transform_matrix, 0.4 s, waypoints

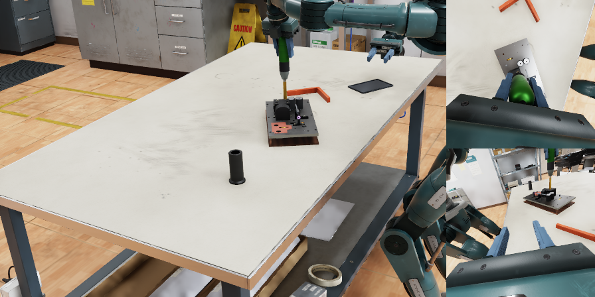R 373 -313 144, 2 98 -21, 100 -2 1, 51. L 570 52 249, -2 -26 -97, -100 7 0, 34. Base. Camera -252 1719 776, 50 -76 -42, -85 -52 -7
right matrix: -0.003 1.000 0.017 0.373 0.207 -0.016 0.978 -0.313 0.978 0.007 -0.207 0.144; gripper: 0.051
left matrix: -0.064 -0.998 -0.021 0.570 -0.963 0.067 -0.260 0.052 0.261 0.004 -0.965 0.249; gripper: 0.034
base: 0.000 0.000 0.000

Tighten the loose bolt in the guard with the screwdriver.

right matrix: -0.002 1.000 0.017 0.373 0.207 -0.016 0.978 -0.313 0.978 0.006 -0.207 0.144
left matrix: -0.064 -0.998 -0.026 0.571 -0.963 0.068 -0.259 0.052 0.260 0.009 -0.966 0.246; gripper: 0.000
